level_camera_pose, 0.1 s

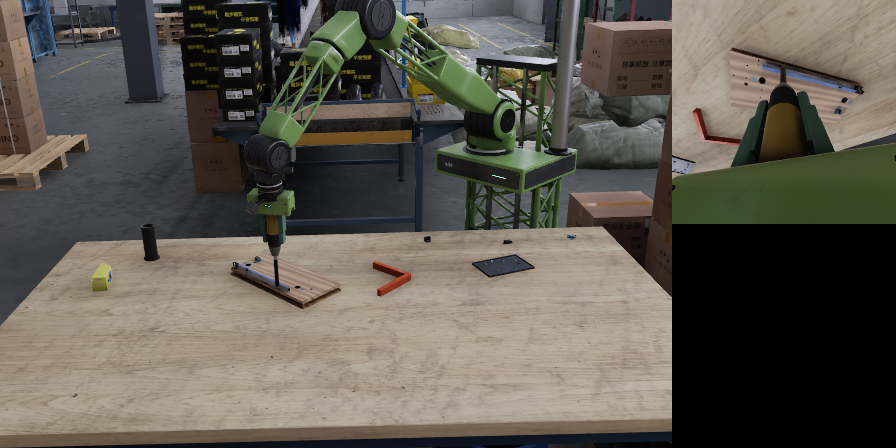R -183 689 1641, 1 100 6, -96 -1 28, 34. Base. Camera 845, -1 37 93, 100 3 0
R454672660501600506404499528034 B500500500

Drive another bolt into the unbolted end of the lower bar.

R454673660501600505404499528023
